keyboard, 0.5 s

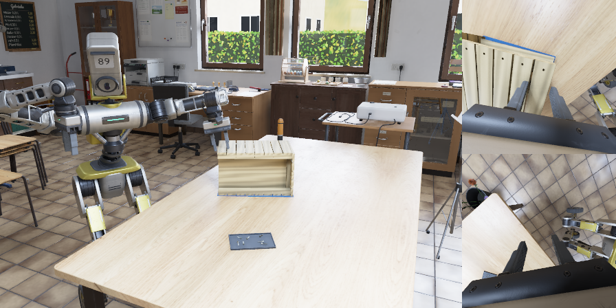R -540 366 1264, 0 100 1, -67 0 74, 50. L -43 459 1610, 19 98 0, -98 19 2, 44. Base. Camera 662, 0 29 96, 100 0 0

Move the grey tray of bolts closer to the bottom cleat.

L> r12 s3 j4 x19
